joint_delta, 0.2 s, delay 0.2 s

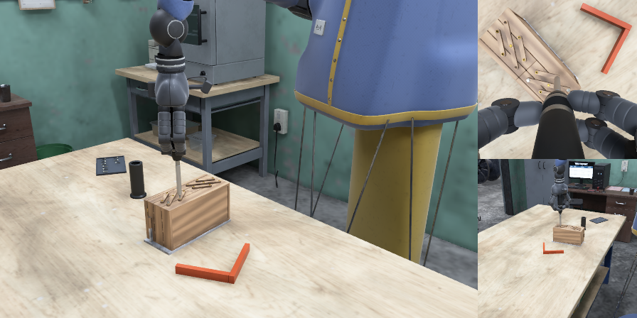R joints 111 3 -110 99 -70 18 117, 671 172 240, -1 -2 -100, 36 93 -2, 16, tips 0 -24 159, 15 18 160, -15 12 160. Torso joints 699. Base. Camera 939 1100 593, -39 -85 -37, -91 41 0

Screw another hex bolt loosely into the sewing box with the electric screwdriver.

R496500498500501496500485t500513493i500486492m500494497
